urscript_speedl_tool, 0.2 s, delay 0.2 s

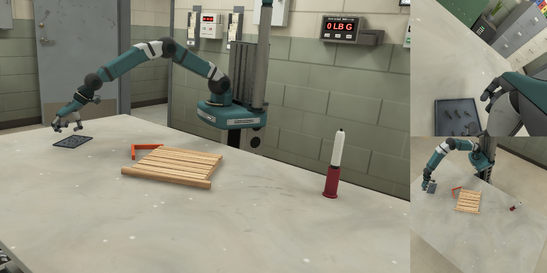R -539 451 1420, -2 100 1, -85 -1 -53, 28, tips 16 17 106, 17 76 108, 7 44 74. Base. Camera 501, 2 29 96, 100 -6 0

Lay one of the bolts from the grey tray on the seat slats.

speedl(in_tool([-0.015, 0.014, -0.001, 0.02, 0.01, 0.03]), a=5)
rq_move(182)
set_thumb([0.000, 0.000, 0.000])
set_index([0.000, 0.000, 0.000])
set_middle([0.000, 0.000, 0.000])
set_base([0.000, 0.000, 0.00])
